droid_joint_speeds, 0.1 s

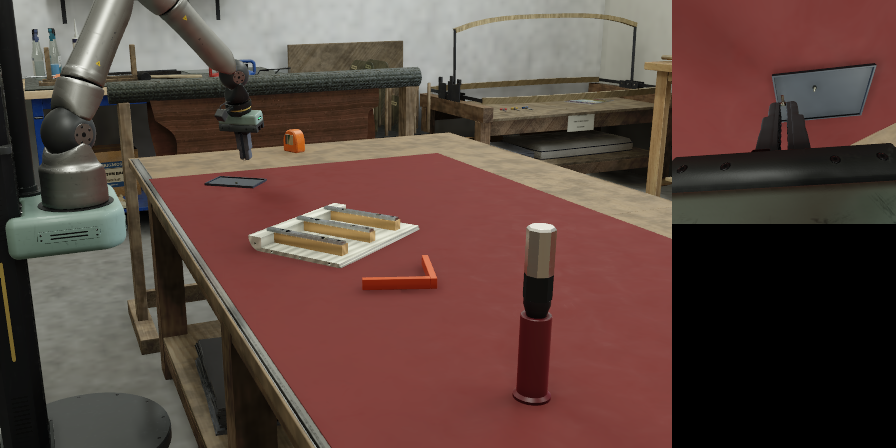R joints -34 25 -13 113 20 33 137, 496 215 94, 14 16 -98, -75 66 0, 6. Torso joints 429. Base. Camera -31 -1828 496, 34 90 -28, 93 -36 -2

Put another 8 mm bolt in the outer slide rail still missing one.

[0.47, -0.52, 0.08, 0.41, 0.31, -0.15, -0.63, 1.00, 0.000, 0.000, 0.000, 0.00]
